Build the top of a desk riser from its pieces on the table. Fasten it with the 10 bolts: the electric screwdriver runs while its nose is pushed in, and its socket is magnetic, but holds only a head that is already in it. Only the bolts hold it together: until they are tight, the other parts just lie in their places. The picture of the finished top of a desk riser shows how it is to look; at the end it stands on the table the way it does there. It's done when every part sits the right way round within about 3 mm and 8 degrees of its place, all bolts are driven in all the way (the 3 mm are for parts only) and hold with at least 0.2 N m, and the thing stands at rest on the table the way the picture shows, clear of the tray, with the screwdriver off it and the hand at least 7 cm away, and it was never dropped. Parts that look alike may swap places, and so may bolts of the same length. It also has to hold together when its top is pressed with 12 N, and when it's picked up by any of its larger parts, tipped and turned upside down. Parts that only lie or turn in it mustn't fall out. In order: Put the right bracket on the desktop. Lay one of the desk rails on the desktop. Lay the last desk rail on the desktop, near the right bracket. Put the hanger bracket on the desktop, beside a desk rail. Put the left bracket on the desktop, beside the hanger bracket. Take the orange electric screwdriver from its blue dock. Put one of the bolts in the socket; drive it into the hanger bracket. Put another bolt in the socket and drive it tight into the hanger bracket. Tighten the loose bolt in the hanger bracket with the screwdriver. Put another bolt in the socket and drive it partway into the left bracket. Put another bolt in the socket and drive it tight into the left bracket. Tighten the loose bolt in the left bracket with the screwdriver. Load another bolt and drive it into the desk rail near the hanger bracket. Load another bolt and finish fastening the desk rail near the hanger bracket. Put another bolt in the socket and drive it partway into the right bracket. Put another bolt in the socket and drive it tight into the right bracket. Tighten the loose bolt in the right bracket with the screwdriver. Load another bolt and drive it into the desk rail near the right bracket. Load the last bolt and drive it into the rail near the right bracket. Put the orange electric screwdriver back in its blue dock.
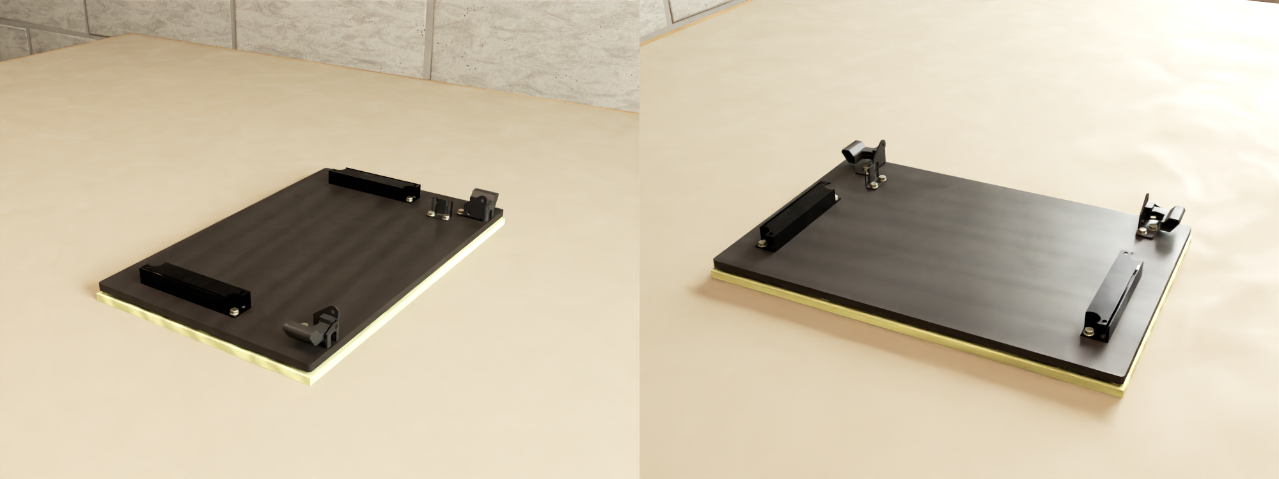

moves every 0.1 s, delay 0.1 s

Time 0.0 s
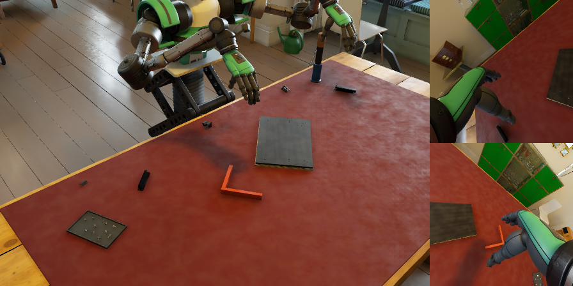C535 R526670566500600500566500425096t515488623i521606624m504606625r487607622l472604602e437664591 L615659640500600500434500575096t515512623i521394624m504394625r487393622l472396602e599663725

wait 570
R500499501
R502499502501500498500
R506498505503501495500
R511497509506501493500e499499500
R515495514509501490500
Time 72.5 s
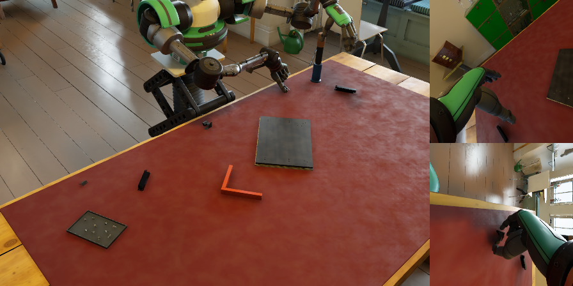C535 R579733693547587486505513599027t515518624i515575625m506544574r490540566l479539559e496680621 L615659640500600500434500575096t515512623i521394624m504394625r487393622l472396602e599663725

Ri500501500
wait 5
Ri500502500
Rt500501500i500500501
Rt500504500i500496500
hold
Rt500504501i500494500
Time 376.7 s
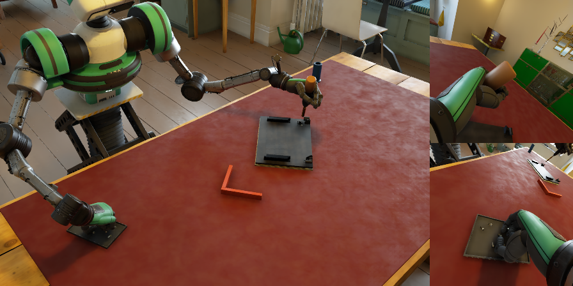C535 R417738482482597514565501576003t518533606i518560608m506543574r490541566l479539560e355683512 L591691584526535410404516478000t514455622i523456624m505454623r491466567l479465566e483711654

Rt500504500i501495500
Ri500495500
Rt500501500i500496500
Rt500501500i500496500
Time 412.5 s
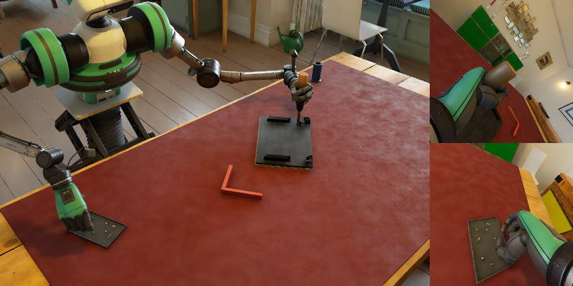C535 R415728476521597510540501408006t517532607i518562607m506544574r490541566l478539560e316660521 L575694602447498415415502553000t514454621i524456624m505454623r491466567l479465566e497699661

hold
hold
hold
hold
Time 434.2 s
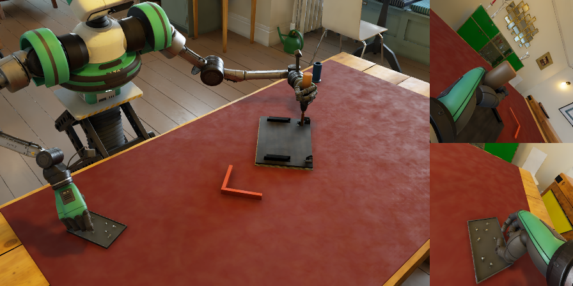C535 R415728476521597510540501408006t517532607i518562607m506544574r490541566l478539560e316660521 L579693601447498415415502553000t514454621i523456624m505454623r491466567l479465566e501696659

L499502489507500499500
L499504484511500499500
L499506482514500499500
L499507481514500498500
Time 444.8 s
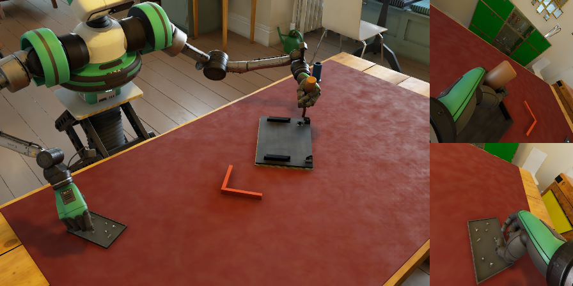C535 R415728476521597510540501408006t517532607i518562607m506544574r490541566l478539560e316660521 L578692586448534422415483550000t514454622i523456624m505454623r491466567l479465566e504691661

R499518500500494500500
R499522500500496500500
R499520500499498500500
R499513500499499500500
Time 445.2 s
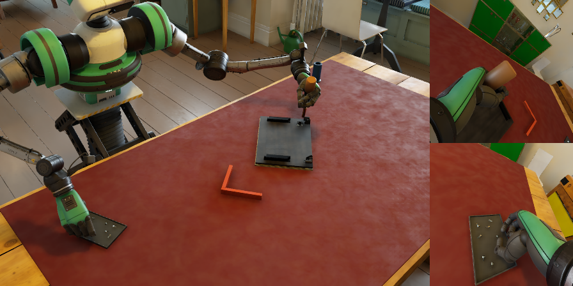C535 R415735476520597512546502411006t517532607i518562607m506544574r490541566l478539560e317663521 L578692586448534422415483550000t514454622i523456624m505454623r491466567l479465566e504691661

R499507500
hold
hold
hold
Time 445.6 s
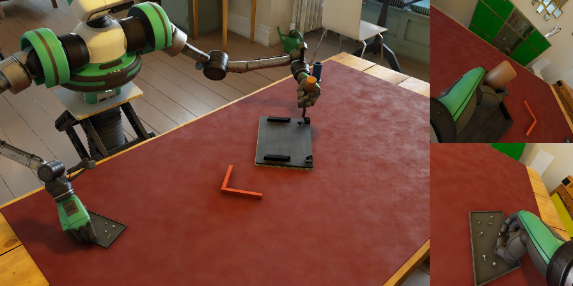C535 R415738476520597511547501412006t517532606i518562608m507544574r490541566l478539560e318665521 L578692586448533422415483550000t514454622i523456624m505454623r491466567l479465566e504691661

Ri499500501
hold
hold
Ri499501500
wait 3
Rt500503500i500497500
Rt500505500i500496500
Ri500495500
Ri501495500
Ri501496500
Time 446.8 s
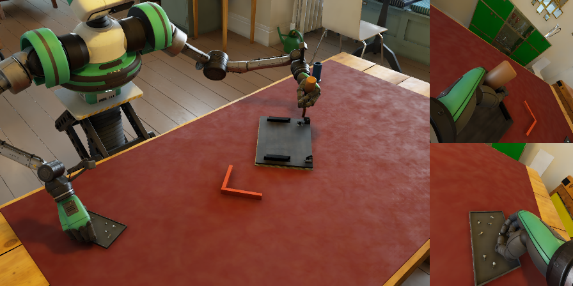C535 R415738476520597511547501412000t518536606i518558608m507544574r490541566l478539560e318665521 L578692586448533422415483550000t514454622i523456624m505454623r491466567l479465566e504691661

Ri501496500
Rt500502500i500496500
hold
Rt500503500i500498500
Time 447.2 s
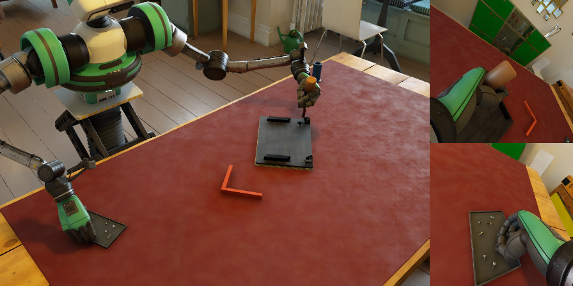C535 R415738476520597511547501411000t518538606i519553607m507544574r490541566l478539560e318665521 L578692586448533422415483550000t514454622i523456624m505454623r491466567l479465566e504691661

Rt500503500
Rt500499500i500500501
Rt500500499i500499499m500500499r500500499l501500499
Rm500500497r500500498l501500498
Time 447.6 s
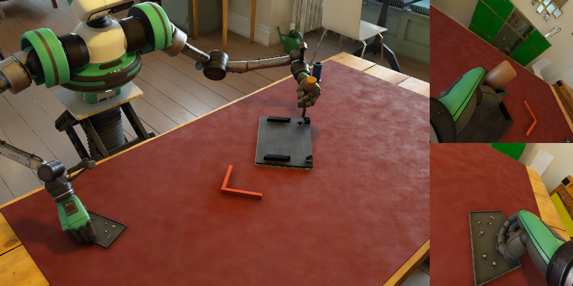C535 R415738476520597511546501411000t518539606i519552608m507544574r490541566l478539560e317665521 L578692586448533422415483550000t514454622i523456624m505454623r491466567l479465566e504691661

Rt500501500i500498500r500500497
R500499501m500500497l500500498
R500495500i500499500
R500491500r500500499l500501499
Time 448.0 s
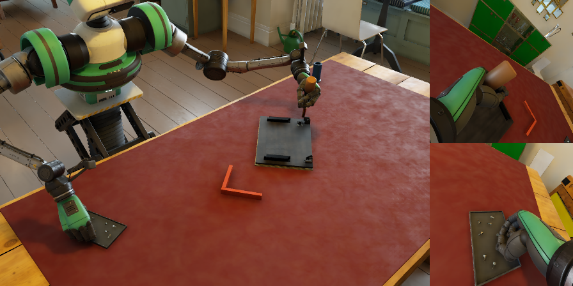C535 R415738476519597511546501411000t518538606i519551608m507544571r490540563l479539557e318665521 L578692586448533422415483550000t514454622i523456624m505454623r491466567l479465566e504691661

R499488499t500502499i500498499
R499490500
R500494500 Lt502480490
hold
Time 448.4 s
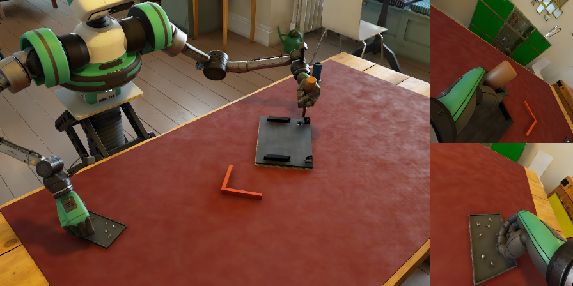C535 R415734476520597511547501411000t518538606i519551608m507544570r490541563l479540556e317663521 L578692586448533422415483550000t514454622i523456624m505454623r491466567l479465566e504691661

hold
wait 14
R499501501
R499506501
R500509501 Li494515491
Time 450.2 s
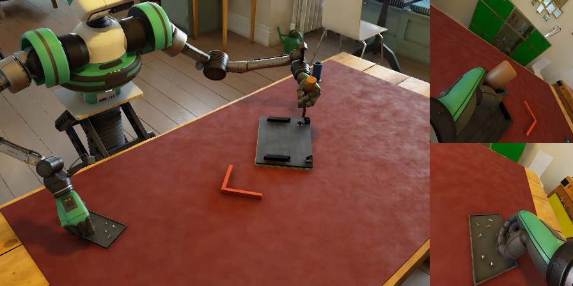C535 R415734476519597511547501411000t518538606i519551608m507544570r490541563l479540556e317663521 L578692586448534422415483550000t514454621i523456624m505454623r491466567l479465566e504691661

R500510500
R500507500t500501500i500499500
Rt501500500i500499500 Li494515492
Rt500499500i500501500
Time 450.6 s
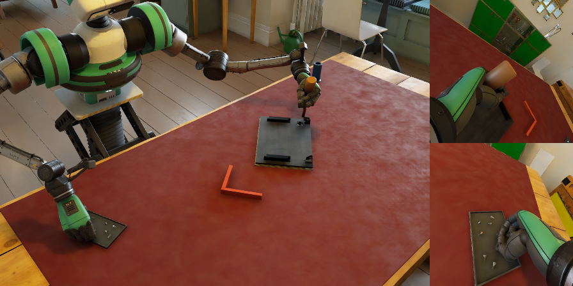C535 R415738476519597511547501411000t518538606i519551608m507544570r490541563l479540556e317665521 L578692586448534422415483550000t514454621i523456623m505454623r491466567l479465566e504691661

Rt500498500i500502500
Rt500497500i500503500
Rt500496500i500504500
Rt500492501i499508500m500500502r500500501l500500501
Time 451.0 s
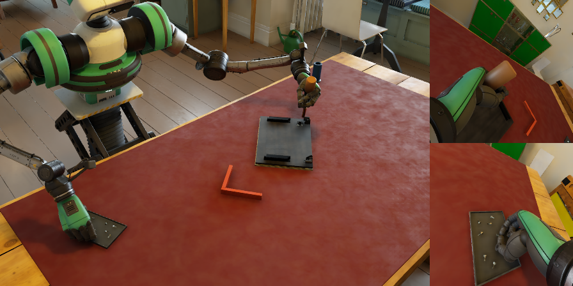C535 R415738476519597511546501411000t518536606i519553608m507544570r490541563l479540556e317665521 L578692586448534422415483550000t514454621i523455624m505454623r491466567l479465566e504691661

Rt500494501r500500502l500500502
Rt500497500i499505500m500500503
Rr500500502
R499497500l500499501
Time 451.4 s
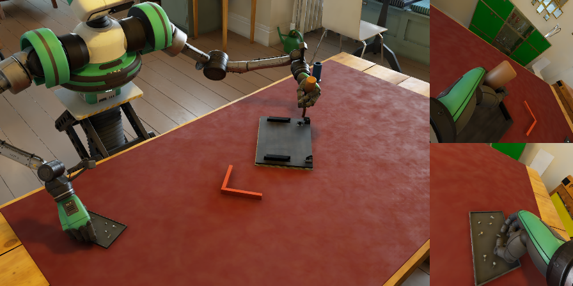C535 R415738476519597511547501411007t518531607i518561608m507544573r490540564l479540558e317665521 L578692586448534422415483550000t514454621i523455624m505454623r491466567l479465566e504691661

R499493500t500501500m500500501
R500490500t500502500l500499501
R500490500r500500501
R500492501
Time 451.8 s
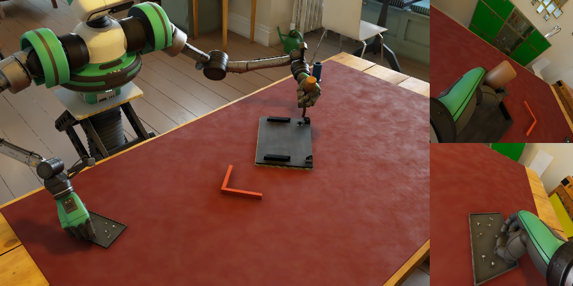C535 R415735476520597511546501411005t518532607i518561608m507544574r491540566l479539559e317663521 L578692586448533422415483550000t514454621i523455624m505454623r491466567l479465566e504691661

hold
hold
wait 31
Ri500499500
R500503501500499500500t500501500
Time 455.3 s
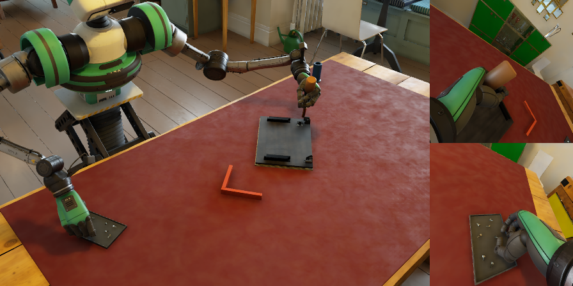C535 R415734476519597511546501411005t518532607i518561608m507544574r491540566l479539559e317663521 L578692586448534422415483550000t514454621i523456624m505454623r491466567l479465566e504691661

R501507502500496500500
R501510503500496500500
R500510502
R500507501
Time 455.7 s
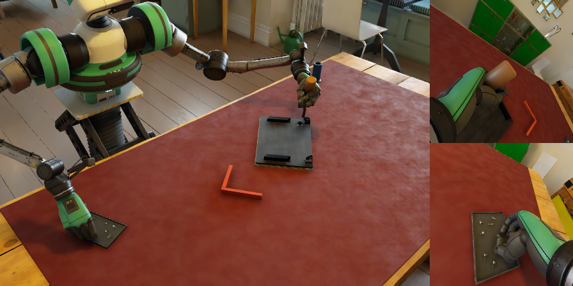C535 R415738477519597512550501413004t518533607i518561608m507544574r491540566l479539559e317665521 L578692586448534422415483550000t514454621i523456624m505454623r491466567l479465566e504691661

hold
hold
R499501500
hold
Ri500501500
Rt499500500
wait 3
Ri500500501
Rt500504501i500496501
hold
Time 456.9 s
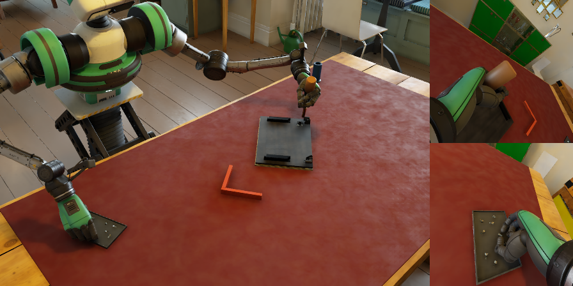C535 R415738477519597512550501413003t517534606i518561607m507544574r491540566l479539559e317665521 L578692586448533422415483550000t514454621i523456624m505454623r491466567l479465566e504691661

Ri500495500
Rt500502500i501495500
Ri501495500
Rt500501500i501496500
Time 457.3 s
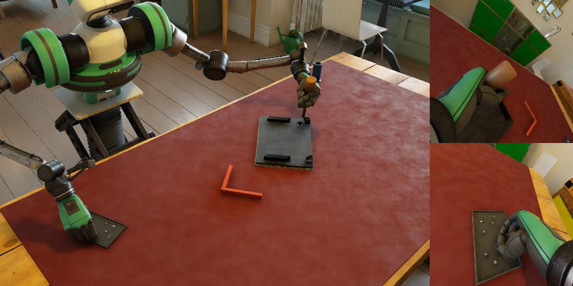C535 R415738477519597512550501413000t518538606i519555608m507544574r491540566l479539559e317665521 L578692586448533422415483550000t514454621i523456624m505454623r491466567l479465566e504691661

Rt500499499i500498499
Rt500500499i500498499m500500498r500500498l500501499
Rm500500497r500500497l500501498
Rt500501500
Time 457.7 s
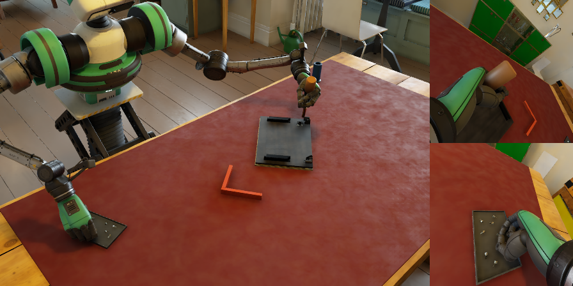C535 R415738477519597512550501413000t518538605i519552607m507544574r491540566l479539559e317665521 L578692586448533422415483550000t514454621i523456624m505454623r491466567l479465566e504691661

Rm500500498r499500498l500500498
hold
R500497500
R500492499
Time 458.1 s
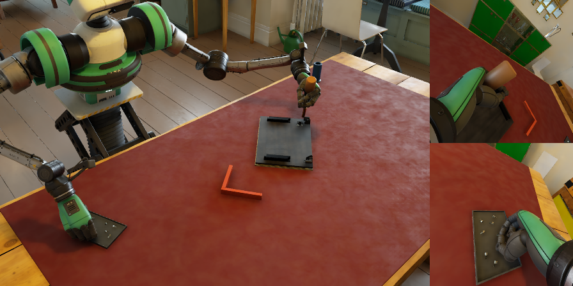C535 R415738477519597512550501413000t518538606i519551607m507544571r490540563l478540557e317665521 L578692586448533422415483550000t514454621i523456624m505454623r491466567l479465566e504691661

R500488499
R499488500
R499492501r500501499
R500497500
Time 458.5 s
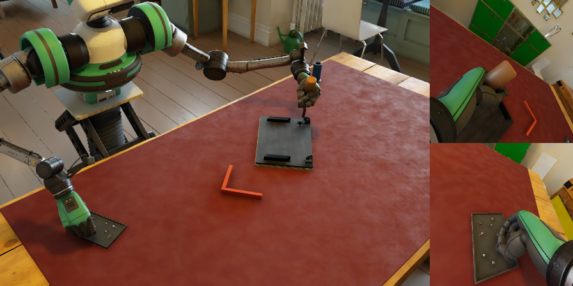C535 R415735477519597512550501413000t518538606i519551607m507544570r490540563l478540557e317663521 L578692586448533422415483550000t514454621i523456624m505454623r491466567l479465566e504691661

hold
hold
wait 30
L499498500
R503497503502499499500 L495495497501501500500
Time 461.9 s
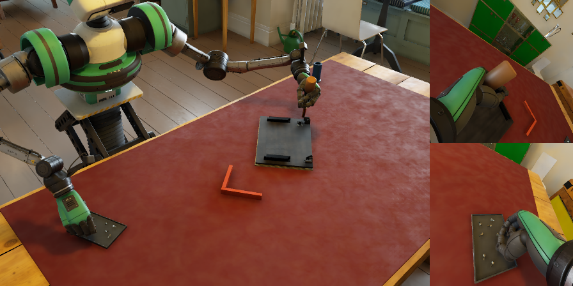C535 R415734477519597512550501413000t518538606i519551607m507544570r490541562l478540556e317663521 L578692586448534422415483550000t514454621i523456624m505454623r491466567l479465566e504691661

R508495506504498498500 L489491494500502500500
R514491509506497496500e504501497 L480484488498503500500
R519489513507496494500 L472478483497504501500
R525485517509494492500 L467474479496505501500
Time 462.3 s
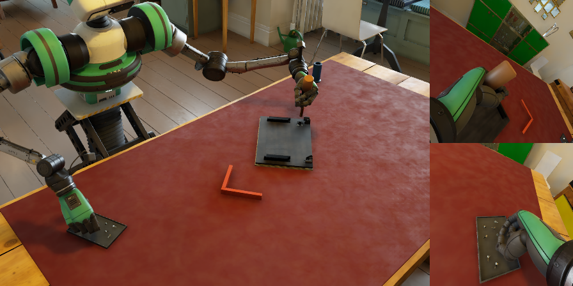C535 R418732479521596517552504415000t518538606i519551607m507544570r490541562l478540556e318663521 L574688583446532422416483552000t514454621i523456624m505454623r491466567l479465566e503692661

R530484521512493491500 L465472477496506502500
R534482522514493490500 L464471476495506502500
R535481522514493489500 L464471477495506501500
R535481523514493489500 L464472477495506501500
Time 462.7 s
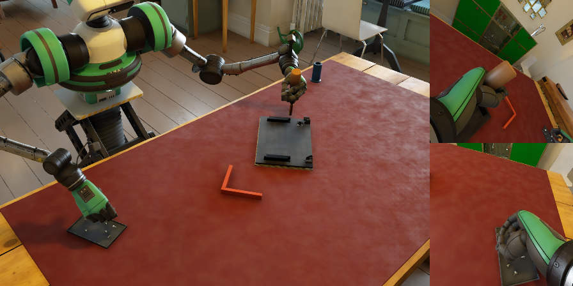C535 R431725488530589534560510421000t518538606i519551607m507544570r490541562l478540556e322668519 L560677574439526425421485559000t514454621i523456624m505454623r491466567l479465566e500696660

R535481523514492489500 L464471478496506501500
R536482524514492490500 L464471477496506502500
R537484524514492490500 L464471477495506502500
R537485524514493489500 L464472477495506501500
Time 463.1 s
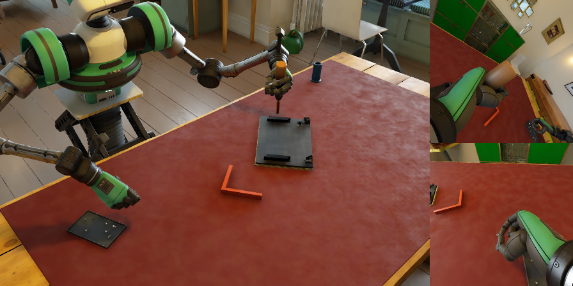C535 R446717498538575555571515431000t518538606i519551607m507544570r490541562l478540556e330676517 L544665564433519429426487566000t514454621i523456624m505454623r491466567l479465566e499698657

R536487524514493489500 L464472478495506501500
R535487524514493489500 L464472477495506501500
R536488524513493489500e532519501 L463472476496506501500
R536489524513493490500 L463472476496506501500
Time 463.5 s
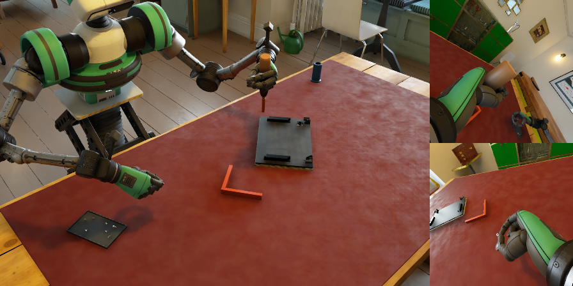C535 R462711509541555573580517442000t518538606i519551607m507544570r490541562l478540556e343686517 L529654555426512433432491573000t514454621i523456624m505454623r491466567l479465566e499699651

R536490525514492490500 L463472476495505501500
R537492525514492489500 L463472477495505502500
R537492525514493489500 L463472477496506502500
R537493525514493490500 L464472477496506501500
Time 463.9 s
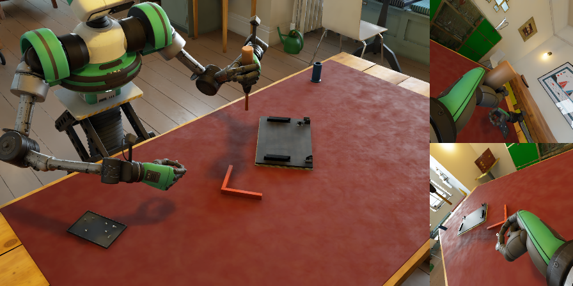C535 R477706520538533586588515456000t518538606i519551607m507544570r490541562l478540556e358694520 L513642544421505439439495579000t514454621i523456624m505454623r491466566l479465566e499698642

R537494525514493490500 L465472478495505501500
R537494524513494490500 L466473479495505501500
R536495523513494490500 L468475480496505501500
R532495521511494491500 L475480484497503501500
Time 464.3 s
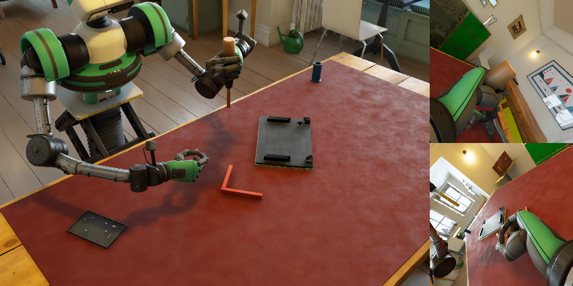C535 R492703530532510594594509468000t518538606i519551607m507544570r490541562l478540556e377700527 L498631535416499446446499584000t514454621i523456624m505454623r491466566l479465566e499696631

R526496518509495493500 L483487490498502500500
R519497513507497495500 L491493496499501500500
R513499510505498497500 L496497499
R507499506
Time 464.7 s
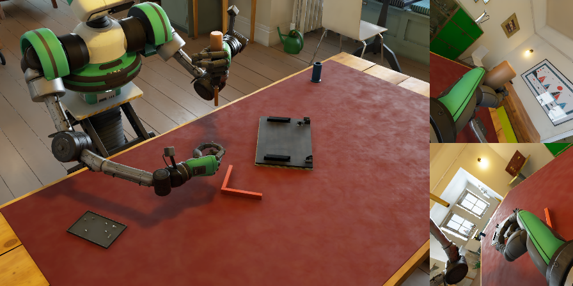C535 R503700538524493597597503476000t518538606i519551607m507544570r490541562l478540556e393700534 L491625530414496449449501586000t514454621i523456624m505454623r491466566l479465566e498694625

hold
hold
hold
R499499500
